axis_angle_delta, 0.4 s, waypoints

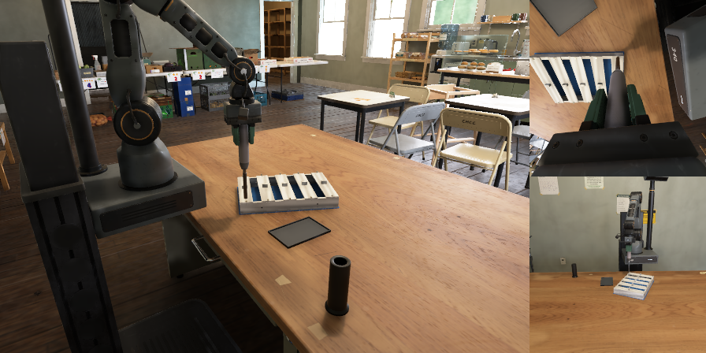R 312 -92 240, 0 1 -100, -95 32 0, 30. Base. Camera -169 -914 514, 52 77 -38, 83 -56 -2

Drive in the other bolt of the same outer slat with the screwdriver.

position: 0.1 0.0 0.2; gripper: 0.1
base: 0.0 0.0 0.0
